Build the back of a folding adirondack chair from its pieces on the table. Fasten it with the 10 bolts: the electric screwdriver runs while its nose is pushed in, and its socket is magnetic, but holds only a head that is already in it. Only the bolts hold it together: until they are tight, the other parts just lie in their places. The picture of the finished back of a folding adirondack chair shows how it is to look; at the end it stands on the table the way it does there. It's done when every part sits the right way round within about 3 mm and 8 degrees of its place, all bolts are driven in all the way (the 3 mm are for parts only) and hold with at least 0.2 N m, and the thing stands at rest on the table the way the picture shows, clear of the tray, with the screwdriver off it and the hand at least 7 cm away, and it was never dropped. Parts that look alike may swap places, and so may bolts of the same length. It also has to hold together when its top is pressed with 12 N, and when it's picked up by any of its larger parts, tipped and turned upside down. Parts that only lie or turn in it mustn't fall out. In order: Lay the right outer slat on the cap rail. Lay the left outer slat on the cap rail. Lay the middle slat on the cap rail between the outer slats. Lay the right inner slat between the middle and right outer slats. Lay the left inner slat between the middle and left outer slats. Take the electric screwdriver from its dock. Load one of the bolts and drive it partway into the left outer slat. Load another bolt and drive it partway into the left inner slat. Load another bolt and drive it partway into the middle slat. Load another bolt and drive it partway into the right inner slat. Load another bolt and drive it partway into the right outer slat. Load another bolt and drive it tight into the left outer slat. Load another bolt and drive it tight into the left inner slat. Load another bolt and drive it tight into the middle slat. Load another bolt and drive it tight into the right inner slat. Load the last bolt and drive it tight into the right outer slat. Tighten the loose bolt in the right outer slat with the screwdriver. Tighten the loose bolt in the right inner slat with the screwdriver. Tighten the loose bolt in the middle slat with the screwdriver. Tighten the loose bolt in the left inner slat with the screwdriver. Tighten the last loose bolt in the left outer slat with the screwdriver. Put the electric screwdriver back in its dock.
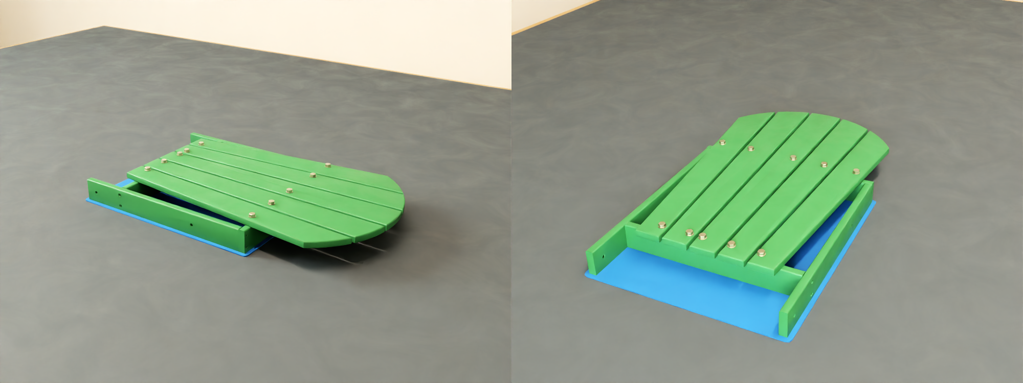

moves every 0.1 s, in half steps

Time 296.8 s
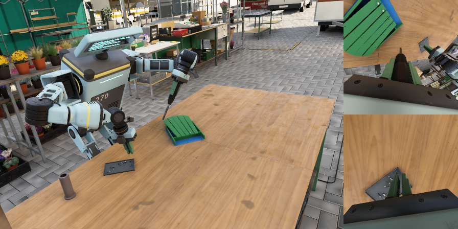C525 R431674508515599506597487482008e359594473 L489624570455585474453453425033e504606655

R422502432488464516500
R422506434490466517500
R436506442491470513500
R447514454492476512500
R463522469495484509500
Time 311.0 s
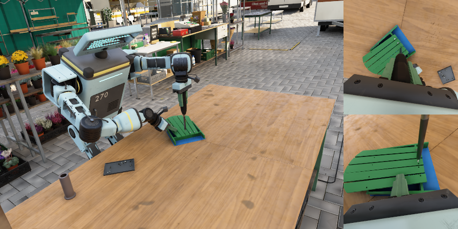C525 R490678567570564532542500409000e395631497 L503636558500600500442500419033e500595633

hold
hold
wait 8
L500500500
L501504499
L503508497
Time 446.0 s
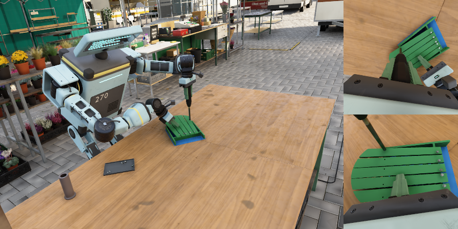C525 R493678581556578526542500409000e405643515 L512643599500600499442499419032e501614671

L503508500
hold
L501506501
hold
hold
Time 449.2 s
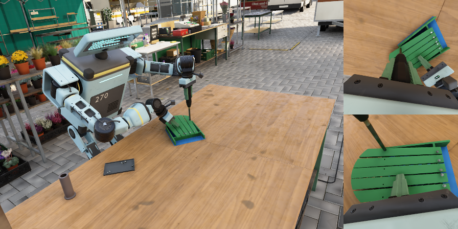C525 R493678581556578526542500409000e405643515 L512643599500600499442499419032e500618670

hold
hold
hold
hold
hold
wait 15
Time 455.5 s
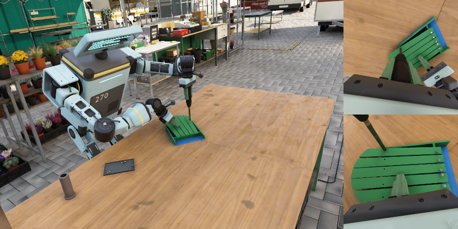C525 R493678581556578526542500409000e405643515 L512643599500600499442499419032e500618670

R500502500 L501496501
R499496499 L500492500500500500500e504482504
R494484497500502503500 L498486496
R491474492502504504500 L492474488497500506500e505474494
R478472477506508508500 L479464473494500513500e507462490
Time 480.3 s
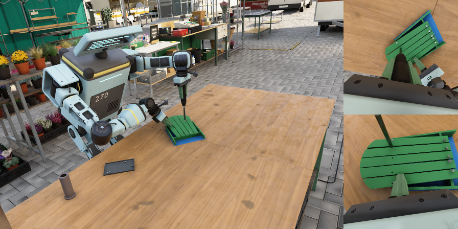C525 R483678584556579526542500409000e400646514 L504640597499600501442500419032e503602672

L500500500
hold
L500500500
hold
L500500500
L501502499
hold
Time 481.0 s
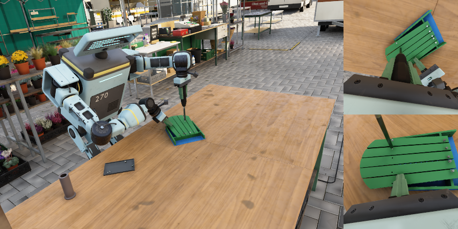C525 R483678584556579526542500409000e400646514 L504641597499600501442500419032e502602672

L500502500
hold
L500502500
hold
L500502500
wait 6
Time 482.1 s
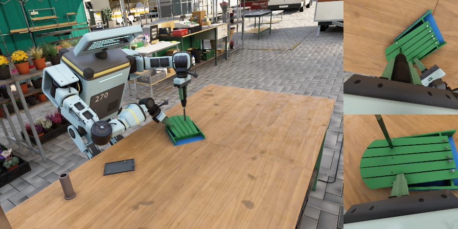C525 R483678584556578526542500409000e400646514 L504641597500600500442500419032e502602672

hold
Le496568483
hold
hold
L501500499
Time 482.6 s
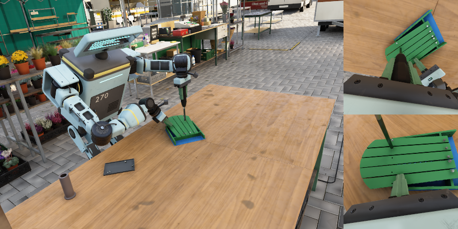C525 R483678584556578526542500409000e401646514 L504641597499600500442500419032e502611669

L503500497
L504500498
L504500501499500499500
L502500504
hold
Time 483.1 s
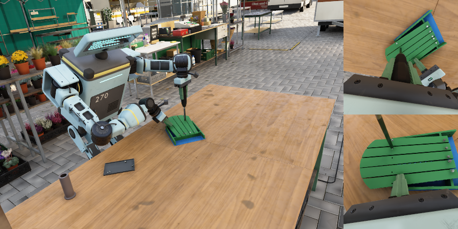C525 R483678584556579526542500409000e401646514 L504641597499600500442500419032e502611670

L499500501
L497500500
L499500499
L500500497
L501500496
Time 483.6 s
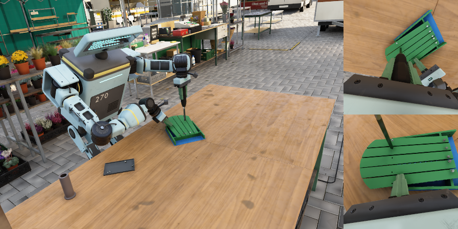C525 R483678584556579526542500409000e401646514 L504641597500600500442500419032e502611670

L501500496
L503500497
L506502500
L504500501
L503500503
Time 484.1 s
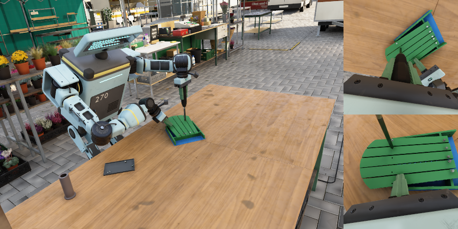C525 R483678584556579526542500409000e401646514 L505641597499600501442500419032e502611669

L503500503
L504502501
hold
hold
hold
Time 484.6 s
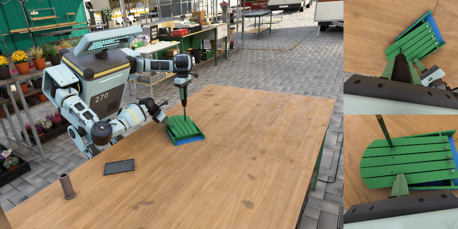C525 R483678584556578526542500409000e401646514 L505641597499600500442499419032e502611670

hold
Le497526492
hold
hold
hold
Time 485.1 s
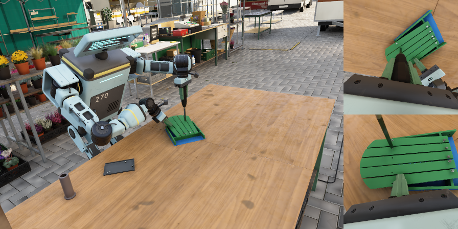C525 R483678584556578526542500409000e401646514 L505641597499600500442499419032e502614669

hold
L500502500
L497506497
hold
hold
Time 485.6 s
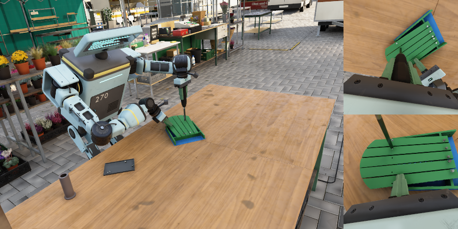C525 R483678584556578526542500409000e401646514 L504641597499600501442500419032e502614668

L501506499
hold
hold
L501506499
hold
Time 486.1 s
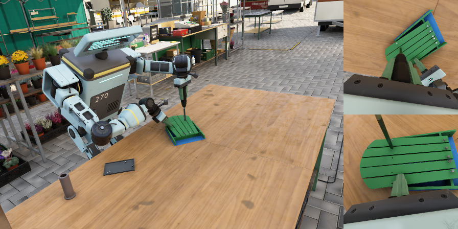C525 R483678584556578526542500409000e401646514 L504642597499600501442500419032e502614668

hold
L501506499
hold
L501506499
hold
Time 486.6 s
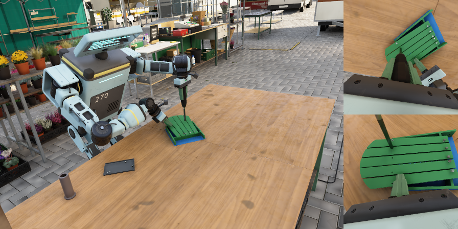C525 R483678584556578526542500409000e401646514 L504642597499600501442500419032e502614668

L501508499
hold
L501506499
hold
hold
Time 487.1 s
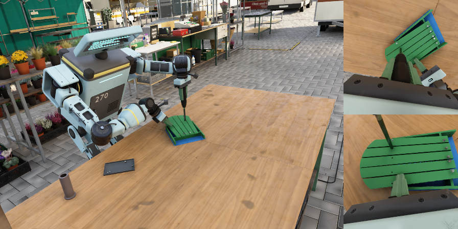C525 R483678584556578526542500409000e401646514 L504642597499600501442500418032e502615668

hold
L501506499
hold
L501508499
hold
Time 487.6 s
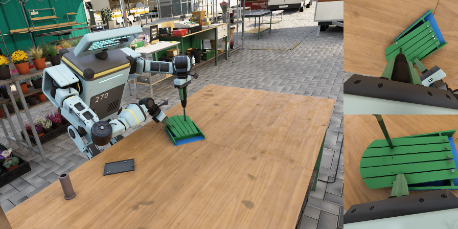C525 R483678584556578526542500409000e401646514 L504642597499600501442500418032e501615668

L501506499
hold
hold
L501506499
hold
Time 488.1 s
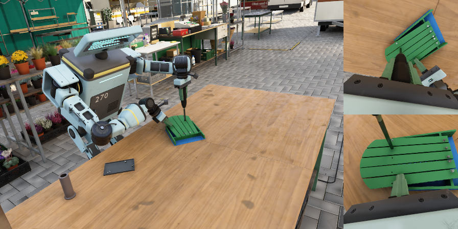C525 R483678584556578526542500409000e401646514 L504642597499600501442500418032e501615668

hold
L501506499
L501508499
hold
L501506499
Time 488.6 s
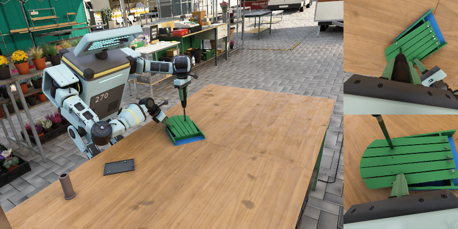C525 R483678584556578526542500409000e401646514 L504643597499600501442500418032e501615668

hold
hold
hold
L501506499
hold
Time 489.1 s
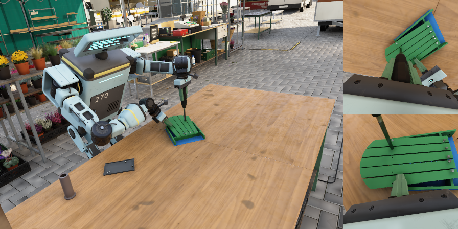C525 R483678584556578526542500409000e401646514 L504643597499600501442500418032e501615668

hold
L501506499
hold
L501508499
hold
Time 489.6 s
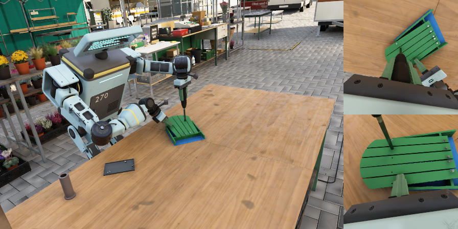C525 R483678584556579526542500409000e401646514 L504643597499600501442500418032e501615668

L501506499
hold
hold
hold
hold
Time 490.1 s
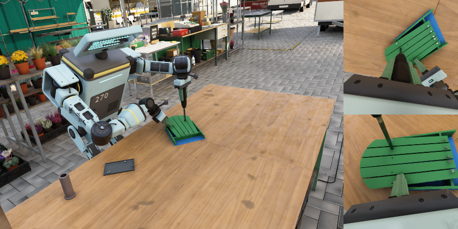C525 R483678584556578526542500409000e401646514 L504643597499600501442500418032e501615668

L501508499
hold
L501506499
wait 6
Le492534490
hold
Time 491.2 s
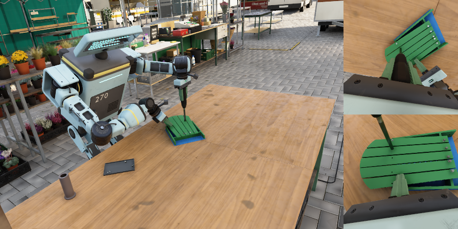C525 R483678584556579526542500409000e400646514 L504643597499600501442500419032e501617667

hold
hold
hold
hold
hold
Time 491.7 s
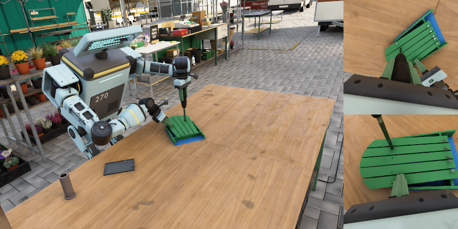C525 R483678584556579526542500409000e400646514 L504643597499600501442500419032e501619667

hold
hold
hold
hold
hold
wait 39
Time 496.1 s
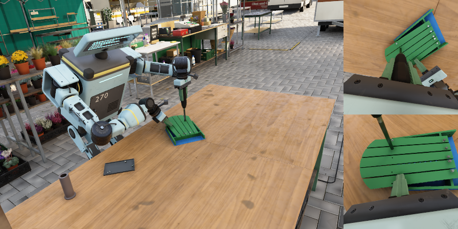C525 R483678584556579526542500409000e400646514 L504643597500600501442500419032e501619667

hold
hold
hold
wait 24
L501504499e502492507
L501498499
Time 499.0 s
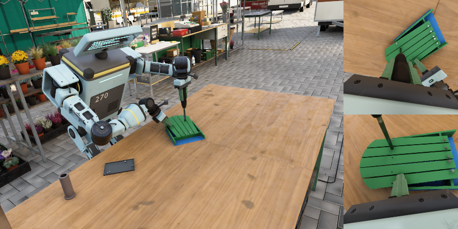C525 R483678584556579526542500409000e400646514 L504643597500600501442500419032e501618667

L501494499e503482506
L500486497e506474505
L498474493497500503500e507466504
R500502500 L494456483493500507500e508456497
R500498500 L486446474492500512500e508448491
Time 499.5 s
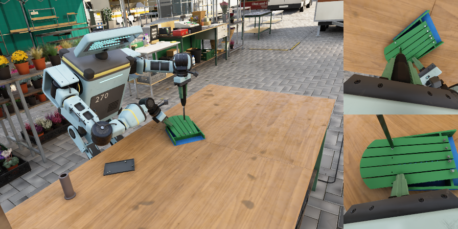C525 R483678584556579526542500409000e401646514 L504638595497600499442497419032e502610668

R497490497 L477440460490500520500e508442483
R494478495501502501514 L469438448486500528500e506442478
R486474482505510507509 L464448438482500532500e503462473
R473478470508518515500 L463462431479500535500
R458488451511526521500 L466480434480500534500
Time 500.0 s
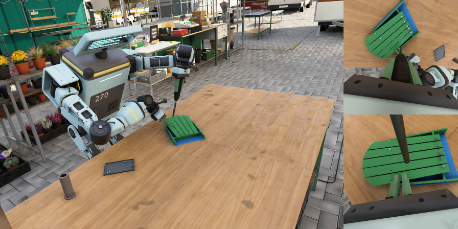C525 R480673581553581524535505406008e399644511 L495624580472595485446471421032e504600660

R445498436514534526500 L469498442483500531500
R438500425515540528500 L475504456485500522500
R434502421514544529500 L483506471489500515500
R434504421513546531500e454504458 L491504486
R434506421511546529500 L498502496e501500499
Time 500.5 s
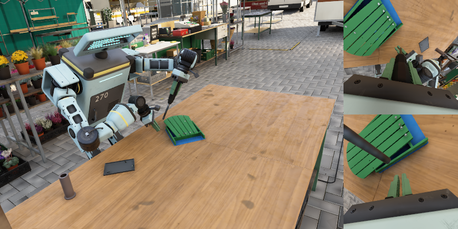C525 R463673561539590518495522403008e387646501 L490625570455586475453453425032e503605655

R434504421510548528500 L500498500499500501500
R434502421507548528500
R433504423506548527500
R433504423504550525500
R433504423501550525500 L500500500
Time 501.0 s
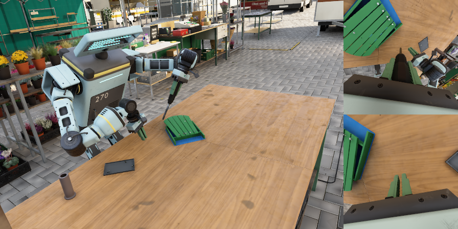C525 R445674540523597511447522418008e372645492 L490624570455585474453453425032e503605655

R434502421500550524500e448480469
R434502421498550523500e447464460
R434502421498550523500e447456460
R440508429497546521500e450458466
R452514440495538517500
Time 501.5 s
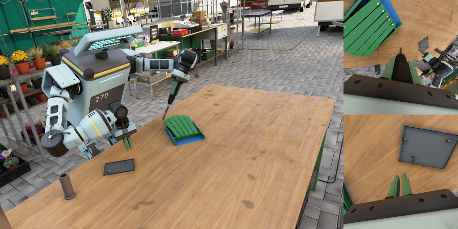C525 R427675519505600503413506451008e358637483 L490625570455585474453453425032e503605655

R466520461496526510500
R479526478497516506500
R491522489
R497516497
R500510500
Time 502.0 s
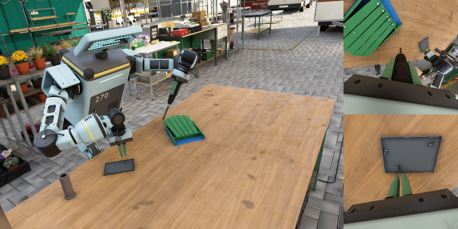C525 R422680513500600500407500463008e352636482 L490625570455585474453453425032e503605655

R500504500
hold
hold
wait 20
R500500500500500500505
R501502496
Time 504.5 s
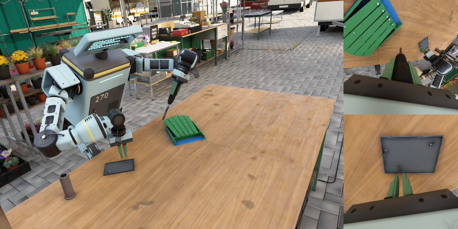C525 R422681513500600500407500463013e352637482 L490625570455585474453453425032e503605655

R502504491500498500500
R506506484500496500497
R509510478500494500500
R508512480500494500500
R505514486500494500500
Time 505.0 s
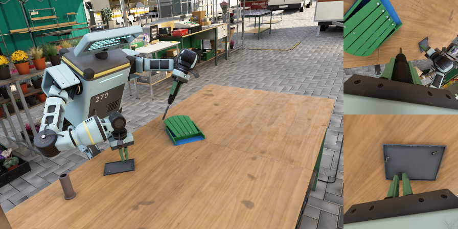C525 R424683508500600501409500459010e352636482 L490625570455585474453453425032e503605655

R504514490
R501514496
R500510500
R499508501
hold
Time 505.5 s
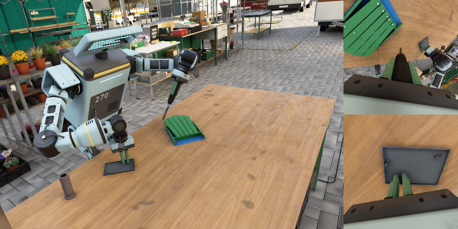C525 R424686507500600501409500458010e352637482 L490625570455585474453453425032e503605655

R500502500
R500500500500500500490
hold
hold
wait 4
R501498499
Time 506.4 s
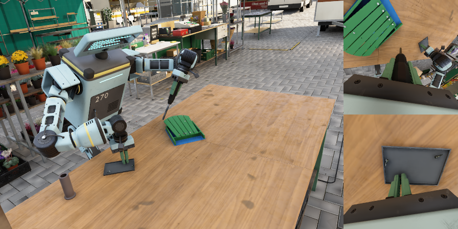C525 R424687507500600501409500458006e352637482 L490625570455585474453453425032e503605655

R503498494
R507498490
R506500487
R507502490
R504502493
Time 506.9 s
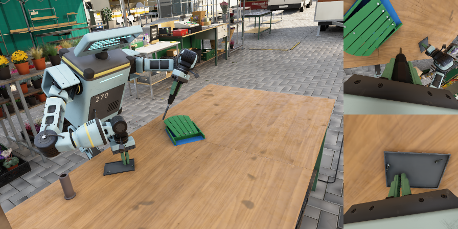C525 R426687505500600501409500458006e352637482 L490625570455585474453453425032e503605655

hold
R500500500499500499514
R500500500500500500504
R499500501500500500500
R497500506
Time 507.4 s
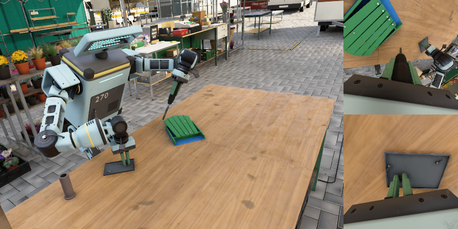C525 R426687505500600500409500458010e352637482 L490625570455585474453453425032e503605655

R495500512
R494500513
R495500512
R496500507
R497502503
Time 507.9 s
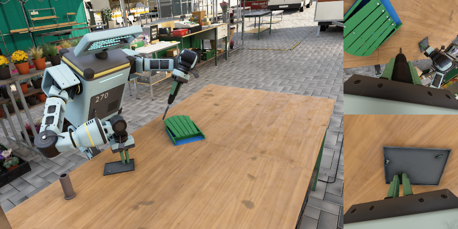C525 R425687508500600500409500458010e352637482 L490625570455585474453453425032e503605655

R500502500
hold
R500502500500500500490
hold
hold
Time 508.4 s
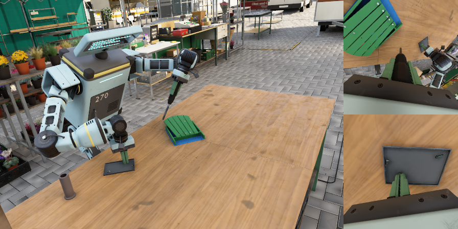C525 R425687507500600500409500458002e352637482 L490625570455585474453453425032e503605655

hold
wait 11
R500498500
R500494500
R500484500e503488494
R500474500
